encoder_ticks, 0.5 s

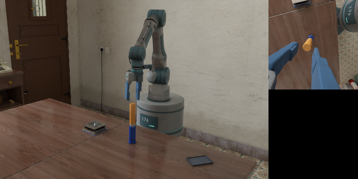R joints -14 11 113 0 56 -45, 470 108 1029, 1 0 -100, -85 52 -1, 46. Torso joints 142. Base. Camera 1752 979 1505, -79 -55 -27, -57 82 1
1891,2178,3334,2047,2680,1539,46,142,0,0,2048

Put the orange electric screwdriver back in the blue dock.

done
